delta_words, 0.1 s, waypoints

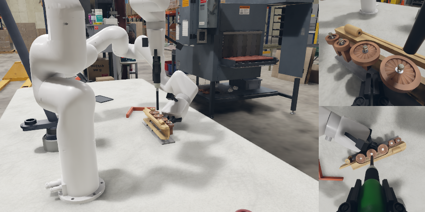R -12 162 1094, 1 100 -1, -5 -1 -100, 34. L 24 411 1087, -48 41 -77, -85 0 53, 3. Camera 1201, 0 29 96, 100 1 0

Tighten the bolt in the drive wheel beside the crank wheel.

R right 3 down 9 near 1 tipaway 1 ccw 13 close 34 L left 1 down 5 tipaway 1 open 3
